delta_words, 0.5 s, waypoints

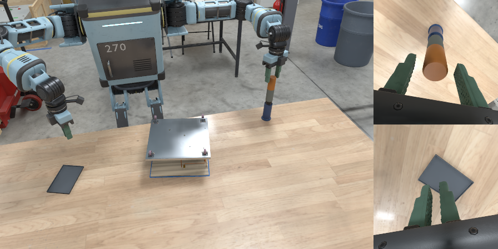R -496 735 887, 0 100 0, 66 0 -75, 12. L 366 691 1202, 0 100 0, 81 0 59, 56. Base. Camera 927, -2 62 78, 100 4 0

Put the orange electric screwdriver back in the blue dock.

R right 0 L up 40 tipaway 0 B500500500
